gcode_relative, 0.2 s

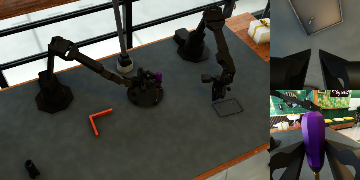R 361 35 218, 33 94 -12, 94 -33 1, 30. L 491 308 73, -3 -23 -97, 83 -54 10, 15. Camera 1222 -504 1310, -59 28 -76, 43 90 0

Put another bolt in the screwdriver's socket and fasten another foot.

T1 G91 G1 X-4.2 Y-1.4 Z-18.3 A0.2 B0.3 C-0.1 S19.5
T2 G91 G1 X6.8 Y18.2 Z-11.4 A5.7 B-2.3 C-14.0 S14.6
